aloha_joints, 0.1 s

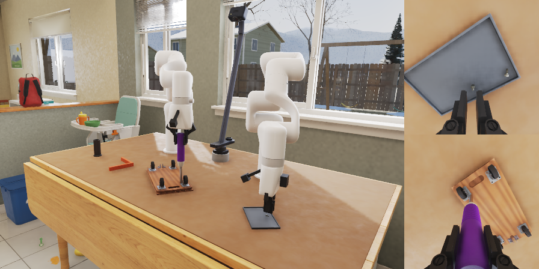R joints 47 22 2 89 -2 68 25, 448 108 220, 2 0 -100, 42 -91 0, 31. L joints -29 10 1 138 0 32 -106, 438 528 50, 0 0 -100, -98 -19 0, 12. Camera 1305 929 500, -76 -62 -21, -64 77 2
[-0.502, 0.180, 0.019, 2.406, 0.000, 0.559, -1.857, 0.13, 0.823, 0.386, 0.034, 1.559, -0.027, 1.184, 0.431, 0.35]

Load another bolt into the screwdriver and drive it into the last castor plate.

[-0.483, 0.193, 0.025, 2.419, -0.003, 0.531, -1.808, 0.13, 0.824, 0.388, 0.034, 1.573, -0.029, 1.173, 0.432, 0.00]
